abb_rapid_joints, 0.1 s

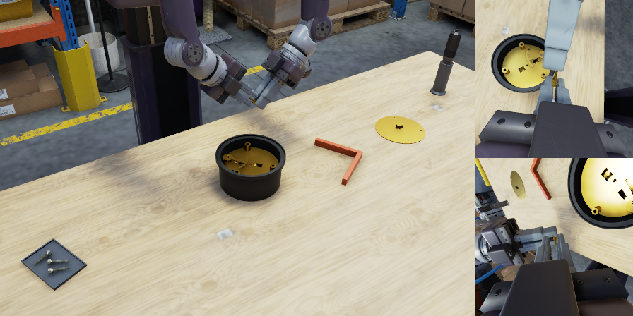R joints -1 41 52 74 79 46 -72, 416 -21 957, -1 71 -70, 0 -70 -71, 14. L joints -3 46 51 73 83 45 -166, 409 16 928, 0 -70 -71, -100 0 0, 9. Torso joints 870. Base. Camera 1209 -545 1517, -67 42 -62, 53 85 0
T_ROB_R: MoveAbsJ [-1.1,41.0,51.6,74.5,78.5,46.3,-71.8], vmax, fine, tool0;
T_ROB_R: g_MoveTo 13.6;
T_ROB_L: MoveAbsJ [-2.7,45.9,51.4,72.9,83.0,45.1,-166.3], vmax, fine, tool0;
T_ROB_L: g_MoveTo 9.1;
Set_torso [869.7];
Set_base [0.0,0.0,0.0];

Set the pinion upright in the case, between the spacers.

T_ROB_R: MoveAbsJ [-2.4,42.7,52.1,72.9,80.3,45.8,-72.7], vmax, fine, tool0;
T_ROB_L: g_MoveTo 0.0;
